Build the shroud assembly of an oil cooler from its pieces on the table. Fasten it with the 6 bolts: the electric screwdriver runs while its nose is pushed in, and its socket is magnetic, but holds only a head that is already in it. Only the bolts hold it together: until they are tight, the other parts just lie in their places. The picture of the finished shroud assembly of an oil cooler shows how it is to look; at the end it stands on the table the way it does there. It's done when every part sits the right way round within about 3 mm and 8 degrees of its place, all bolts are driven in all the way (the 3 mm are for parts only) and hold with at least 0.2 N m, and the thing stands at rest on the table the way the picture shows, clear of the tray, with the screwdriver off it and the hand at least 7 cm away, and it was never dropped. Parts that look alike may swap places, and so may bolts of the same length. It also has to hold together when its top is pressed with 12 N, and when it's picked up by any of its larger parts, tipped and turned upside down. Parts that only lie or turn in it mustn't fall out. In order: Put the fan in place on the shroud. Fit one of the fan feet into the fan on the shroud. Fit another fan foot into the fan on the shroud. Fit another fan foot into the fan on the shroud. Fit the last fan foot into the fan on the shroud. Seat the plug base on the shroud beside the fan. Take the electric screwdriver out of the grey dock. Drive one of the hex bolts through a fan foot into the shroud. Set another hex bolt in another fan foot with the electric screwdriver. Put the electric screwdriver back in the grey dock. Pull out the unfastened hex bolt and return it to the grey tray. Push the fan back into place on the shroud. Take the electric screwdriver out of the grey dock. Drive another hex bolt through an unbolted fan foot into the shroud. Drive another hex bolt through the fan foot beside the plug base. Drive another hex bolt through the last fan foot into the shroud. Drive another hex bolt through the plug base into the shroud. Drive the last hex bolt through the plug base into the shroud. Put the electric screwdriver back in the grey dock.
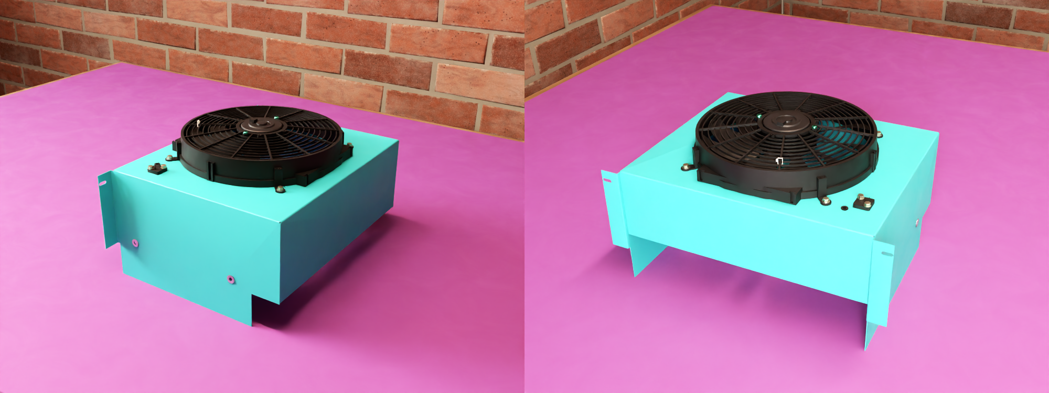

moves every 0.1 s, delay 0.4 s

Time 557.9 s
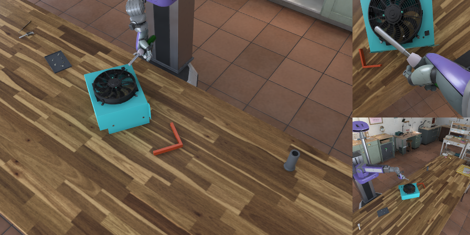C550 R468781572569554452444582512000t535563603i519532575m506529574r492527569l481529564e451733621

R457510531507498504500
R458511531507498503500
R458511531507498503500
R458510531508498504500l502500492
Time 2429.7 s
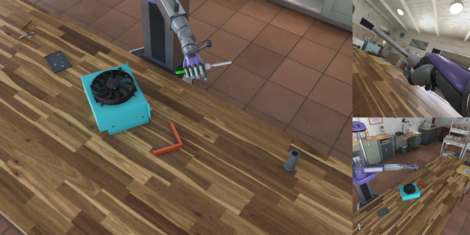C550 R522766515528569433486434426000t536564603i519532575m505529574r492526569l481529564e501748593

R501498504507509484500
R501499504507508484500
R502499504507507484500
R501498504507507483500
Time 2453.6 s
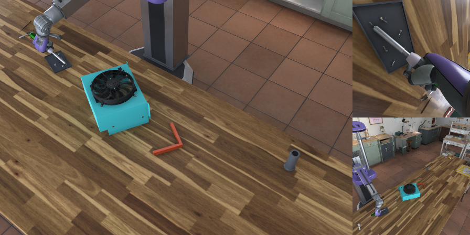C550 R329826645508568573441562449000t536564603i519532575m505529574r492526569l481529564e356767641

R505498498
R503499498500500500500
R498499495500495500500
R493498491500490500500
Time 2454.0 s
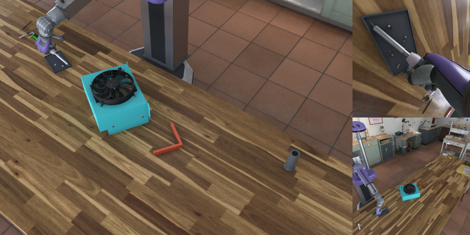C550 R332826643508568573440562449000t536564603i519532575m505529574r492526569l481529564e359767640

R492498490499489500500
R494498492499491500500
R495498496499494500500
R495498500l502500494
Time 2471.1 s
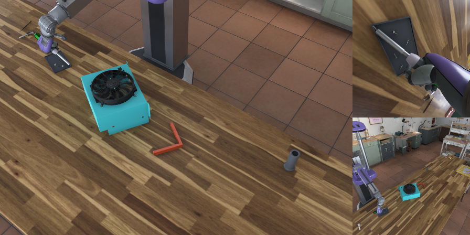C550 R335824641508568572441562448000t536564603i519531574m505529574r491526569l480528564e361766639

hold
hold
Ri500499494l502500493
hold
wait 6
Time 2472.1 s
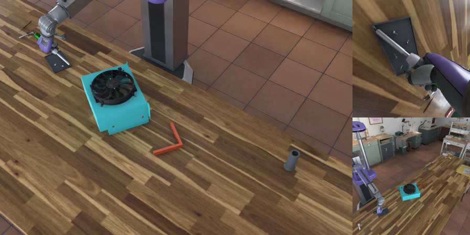C550 R335824641508569572441562448000t536564603i519532573m505529574r491526569l480528564e361766639

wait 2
R500499499499499501500i501499495
R499499498496497503500
R500499498494496503500
R502497500498500500500
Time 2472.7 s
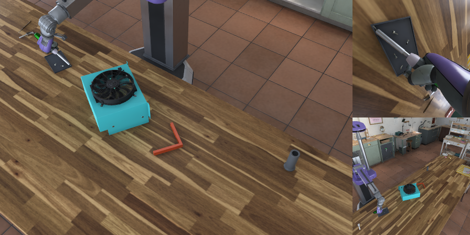C550 R335824641508569572441562448000t536564603i519532573m505529574r491526569l480528564e361766639

R503496501504504497500i501498494
R504496501507505496500
R503496501506504497500
R501498500501501500500
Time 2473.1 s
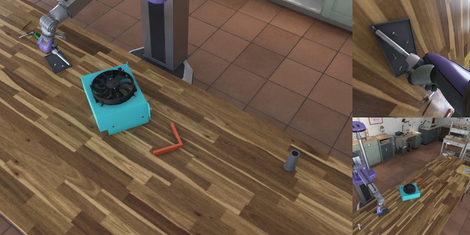C550 R335824641504572569441558443000t536564603i519532574m505529574r491526569l480528564e363765641

R499499499497497502500
R500499500496497502500
Rl503500494
hold
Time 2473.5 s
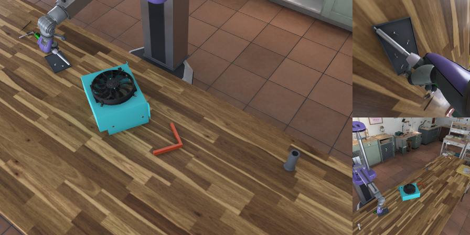C550 R336823641512566574441565452000t536564603i519531574m505529574r491526569l480528564e361765637

R500499500
hold
hold
hold
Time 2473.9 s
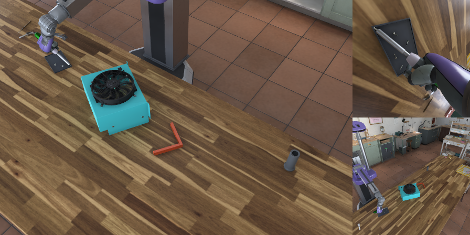C550 R336823641508569572441562448000t536564603i519531574m505529574r491526569l480528564e362765639

R501499500500500500500
Rl502501493
hold
hold
hold
Ri500499494
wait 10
Ri501498495
hold
R500498501
hold
R500497501
R499496501
R499494501
R499493501
R498492501
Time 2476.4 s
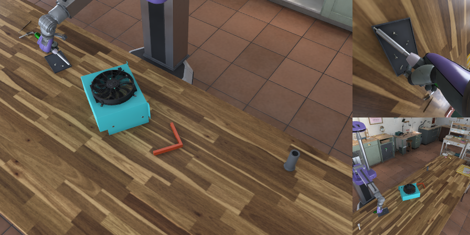C550 R336823641508568572441562448000t536564603i519531574m505529574r491526568l480528564e362765639

R498491502i501499495
hold
R500497501
hold
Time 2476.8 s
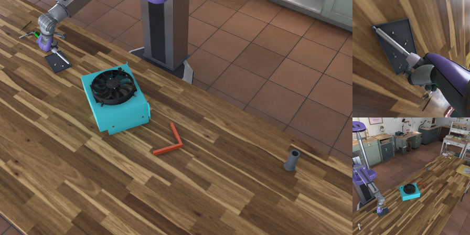C550 R335821641508568572441562448000t536564603i519531574m505529574r491526568l480528564e361763639

hold
hold
R500498501
hold
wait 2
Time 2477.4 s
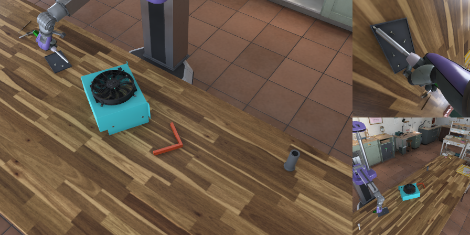C550 R335820641508568572441562448000t536564603i519531574m505529574r491526568l480528564e361762639

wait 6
R500499501499500500500i500499494
hold
hold
hold
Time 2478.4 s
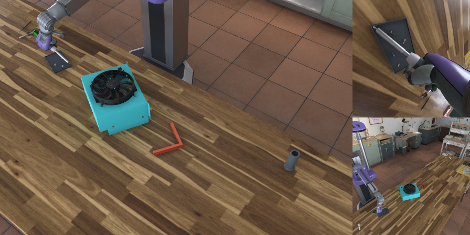C550 R335820641508568572441562448000t536564603i519531574m505529574r491526568l480528564e361762639

hold
Ri501499495
hold
hold
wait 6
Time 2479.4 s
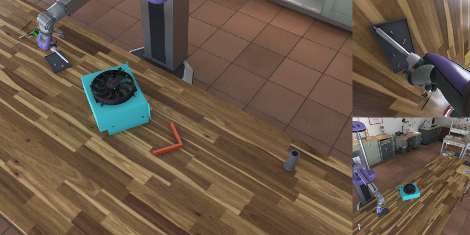C550 R335820642508569572441562448000t536564603i519532573m505529574r491526568l480528564e361762640

hold
hold
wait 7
Ri501499496
hold
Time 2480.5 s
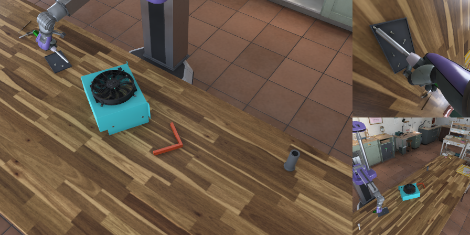C550 R335820642508569572441562448000t536564603i519532573m505529574r491526568l480528564e361762640

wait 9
Ri500498495
hold
hold
hold
hold
hold
hold
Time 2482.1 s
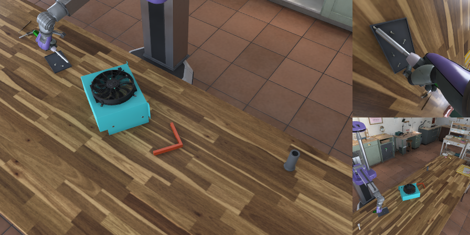C550 R335820642508569572441562448000t536564603i519531573m505529574r491526568l480528564e361762640

hold
hold
hold
Ri501499496
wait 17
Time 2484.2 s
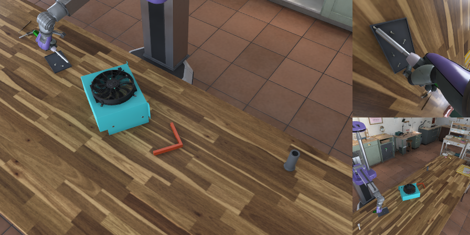C550 R335820642508569572441562448000t536564603i519531574m505529574r491526568l480528564e361762640

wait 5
R502493498499497502500i501500495
R505486495498493505500
R509479489498489508500
R513475483497487510500
R516472478497485511500
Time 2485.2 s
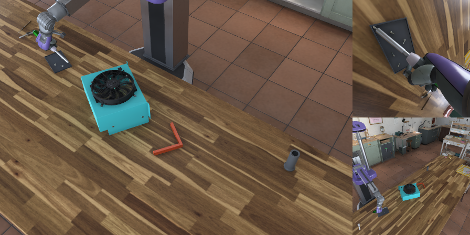C550 R335819641507569572441561447000t536564603i519532574m505529574r491526568l480528564e362761639

R518472475497484511500i500499496
R519473471496484511500
R521474468496485510500
R522473467496485510500i501498496
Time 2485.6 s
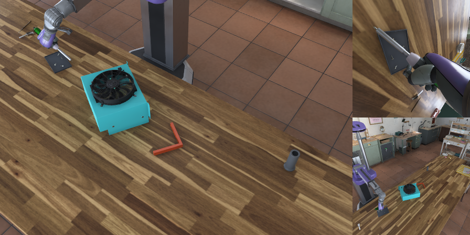C550 R339810634484570569444552435000t536564603i519532573m505529574r491526568l480528564e374755638

R522473466496484510500
R523474464496484510500
R524475464496484510500
R524475463496484510500
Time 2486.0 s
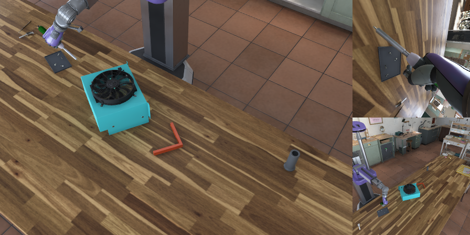C550 R346799620459569560454540421000t536564603i519532573m505529574r491526568l480528564e390748634

R524476463496485510500
R524476462496485510500
R524477462496485510500i500499497
R524477462497484510500i500499498
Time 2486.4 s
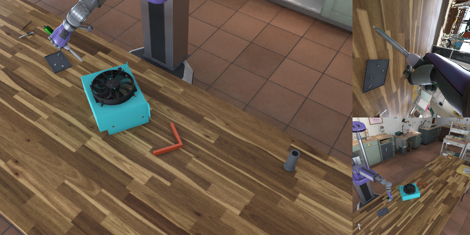C550 R355788604436563544468531410000t536564603i519532574m505529574r491526568l480528564e404744630

R524478462497484510500i500500499
R524478462496485510500
R524478463496485510500
R524479464497484510500i500500499l503501494
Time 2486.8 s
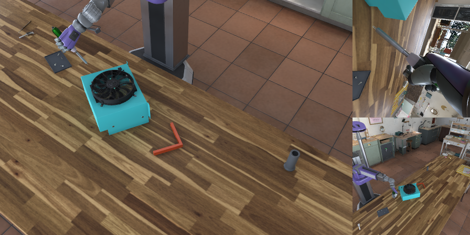C550 R365778586420554526484523404000t536564603i519532574m505529574r491526568l481528564e415741624

R523481465497484511500
R522483466497484511500l502501494
R520485469498484511500
R518488472498484511500
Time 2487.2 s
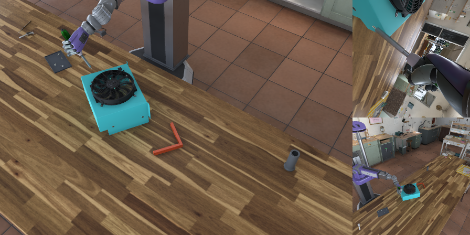C550 R375769569409541505503518402000t536564603i519532574m505529574r492526569l481528564e423740618

R516492475497485511500
R512496481496486509500
R508500488495489505500
R504501495496493502500
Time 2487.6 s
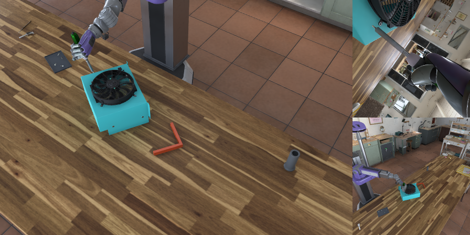C550 R384762554405525483522518404000t536564603i519532574m505529574r492526569l481529564e429741614

hold
hold
hold
hold
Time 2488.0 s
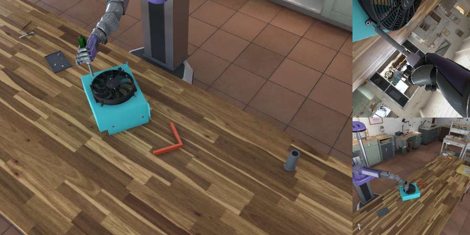C550 R388762547407515467535515407000t536564603i519532574m505529574r492526569l481529564e429745613

hold
Rl502500493
hold
hold
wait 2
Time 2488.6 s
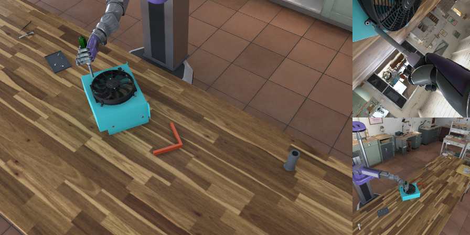C550 R388762547407514467535515408000t536564603i519532574m505529574r492526569l481529564e429745614

hold
hold
Rl502501494
hold
hold
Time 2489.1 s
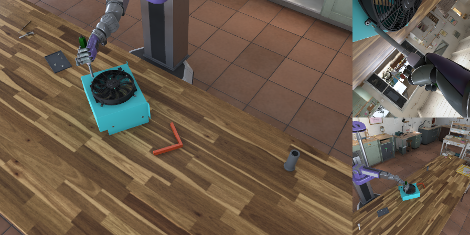C550 R388762547407515467535515408000t536564603i519532574m505529574r492526568l481528564e429745614

hold
hold
hold
hold
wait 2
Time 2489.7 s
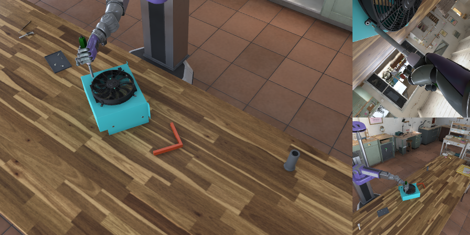C550 R388762547407515467535515408000t536564603i519532574m505529574r492526569l481529564e429745614

hold
hold
hold
hold
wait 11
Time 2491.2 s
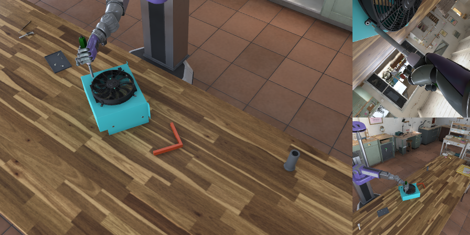C550 R388762547407515467535515408000t536564603i519532574m505529574r492526569l481529564e429745614

hold
hold
hold
hold
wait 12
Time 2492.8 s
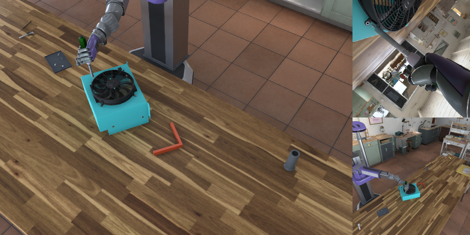C550 R388762547407515467535515408000t536564603i519532574m505529574r492526569l481529564e429745614

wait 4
R498501501499500500500
R497504500498500501500
R498506500497500501500
R499505500498500501500
R499503501
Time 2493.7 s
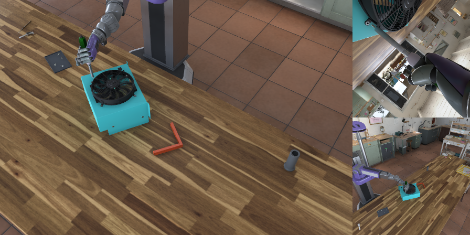C550 R388762547407514467535515408000t536564603i519532574m505529574r492526569l481529564e428746614

hold
hold
hold
hold
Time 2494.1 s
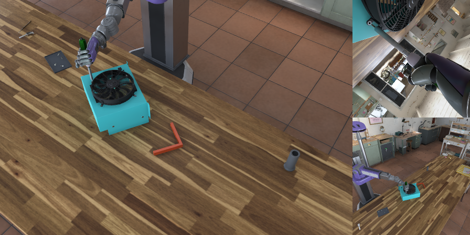C550 R387765546407511466535513407000t536564603i519532574m505529574r492526569l481529564e428750613

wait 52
Rl502501494
hold
hold
hold
hold
hold
hold
hold
hold
hold
hold
hold
hold
hold
hold
hold
hold
hold
hold
hold
hold
hold
hold
hold
hold
hold
hold
hold
hold
hold
hold
hold
hold
hold
hold
hold
hold
hold
hold
hold
hold
hold
hold
hold
hold
R500500501
hold
R501501501
hold
R500500502
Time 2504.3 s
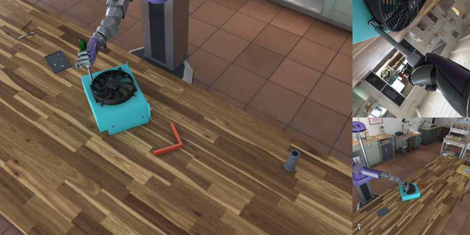C550 R387765546407511466535513407000t536564603i519532574m505529574r492526569l481529564e428750613

hold
hold
Rl502500494
hold
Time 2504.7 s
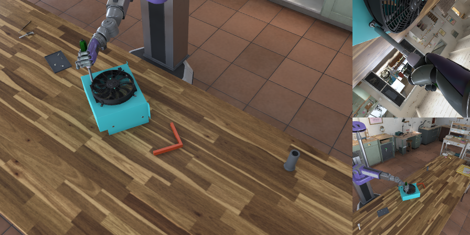C550 R388766546407511466535513407000t536564603i519532574m505529574r492526569l481529564e428750613

hold
hold
hold
hold
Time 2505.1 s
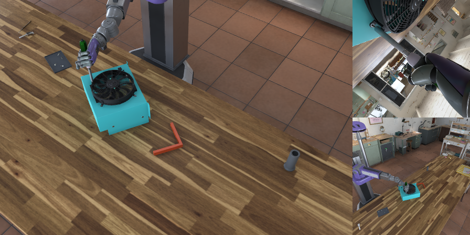C550 R388766546407511466535513407000t536564603i519532574m505529574r492526569l481528564e428751613

hold
Rl502501494
hold
hold
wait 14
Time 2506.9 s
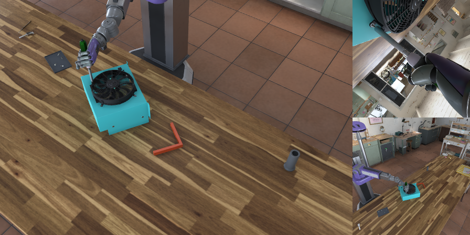C550 R387766546407511466535513407000t536564603i519532574m505529574r492526569l481529564e428750613

hold
R499498501
R499498500
R499498500
hold
R499498501
hold
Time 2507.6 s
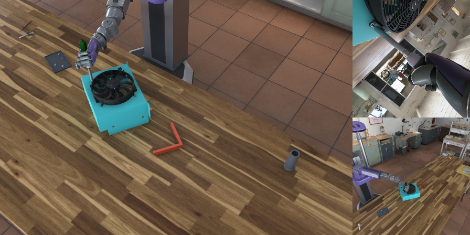C550 R387766546407511466535513407000t536564603i519532574m505529574r492526569l481529564e428750613

hold
hold
hold
hold
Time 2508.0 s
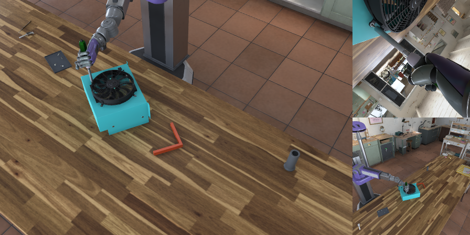C550 R387766546407511466535513407000t536564603i519532574m505529574r492526569l481529564e428750613

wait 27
R500499502
hold
R500500501
R500500501
R500500501
hold
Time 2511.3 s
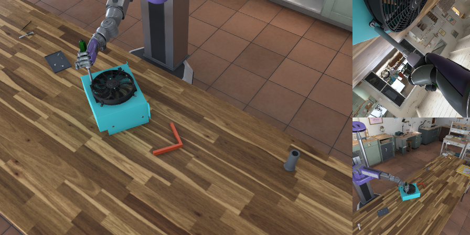C550 R387766546407511466535513407000t536564603i519532574m505529574r492526569l481529564e428750613

hold
hold
hold
hold
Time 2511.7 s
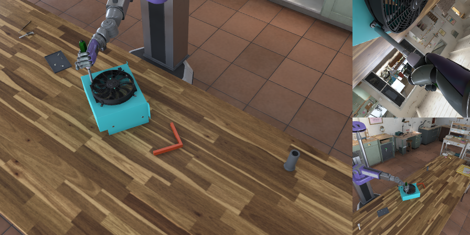C550 R387766546407511466535513407000t536564603i519532574m505529574r492526569l481529564e428751613

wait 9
Rl502502494
hold
Rl502501494
hold
hold
hold
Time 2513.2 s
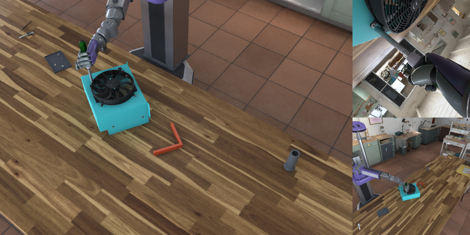C550 R387766546407511466535513407000t536564603i519532574m505529574r492526569l481529564e428751613

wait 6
Rl502500493
hold
hold
Rl502500494
R499499502
hold
R499500502
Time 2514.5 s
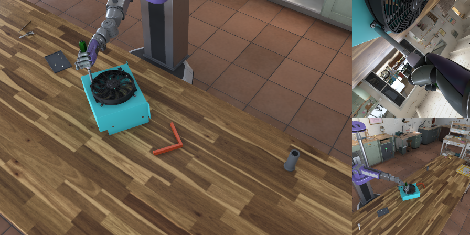C550 R387766546407511466535513407000t536564603i519532574m505529574r492526569l481529564e428751613

hold
R500499501
hold
hold
hold
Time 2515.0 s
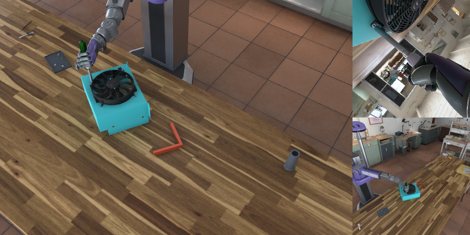C550 R387767546407511466535513407000t536564603i519532574m505529574r492526569l481528564e428751613

hold
hold
hold
Rl502501494
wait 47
Rl502502494
hold
hold
hold
Rl502501493
hold
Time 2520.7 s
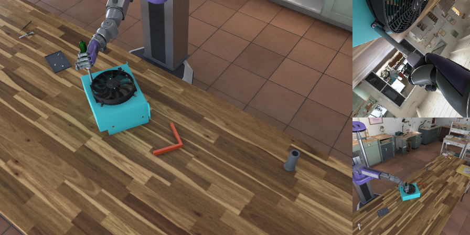C550 R387767546407511466535513407000t536564603i519532574m505529574r492526569l481529564e428751613

hold
Rl502500493
hold
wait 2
R500500502
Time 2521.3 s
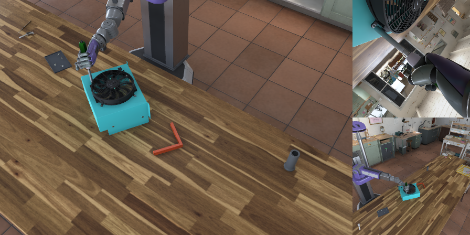C550 R387767546407511466535513407000t536564603i519532574m505529574r492526569l481529564e428751613

R500502502
R500502501
R500503501
hold
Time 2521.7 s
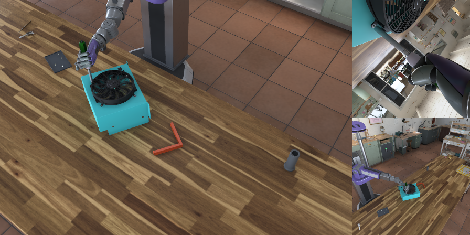C550 R387767546407511466535513407000t536564603i519532574m505529574r492526569l481529564e428752613

Rl502500494
R499501501
hold
R499502501
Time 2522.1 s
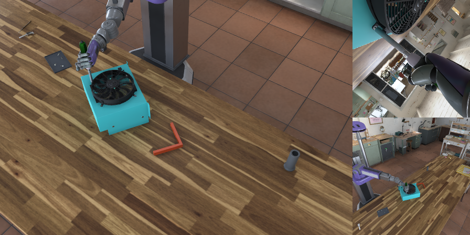C550 R387768546407512466535513407000t536564603i519532574m505529574r492526569l481529564e428752613

hold
hold
hold
hold
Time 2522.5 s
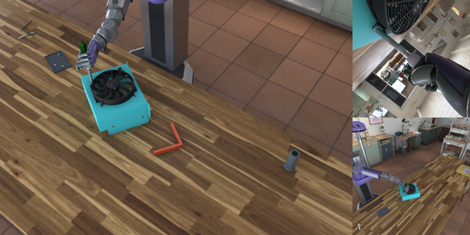C550 R387768546407512466535513407000t536564603i519532574m505529574r491526568l480528564e428752613

hold
hold
hold
hold
